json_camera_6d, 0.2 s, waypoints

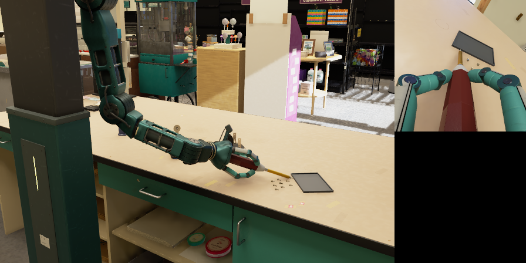R 186 116 1330, 92 36 18, 5 36 -93, 24, tips 0 -22 151, 18 11 151, -16 9 151. Base. Camera 543, -1 -96 -28
{"arm": {"position": [0.186, 0.116, 1.330], "rotation": [0.398, -0.864, -0.308, 0.050, 0.355, -0.933], "gripper": 0.024, "thumb": [0.000, -0.022, 0.151], "index": [0.018, 0.011, 0.151], "middle": [-0.016, 0.009, 0.151]}, "base": [0.000, 0.000, 0.000]}

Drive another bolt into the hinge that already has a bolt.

{"arm": {"position": [0.190, 0.115, 1.330], "rotation": [0.399, -0.870, -0.291, 0.051, 0.338, -0.940], "gripper": 0.009, "thumb": [-0.002, 0.004, 0.137], "index": [0.004, -0.012, 0.139], "middle": [0.005, -0.013, 0.133]}, "base": [0.000, 0.000, 0.000]}
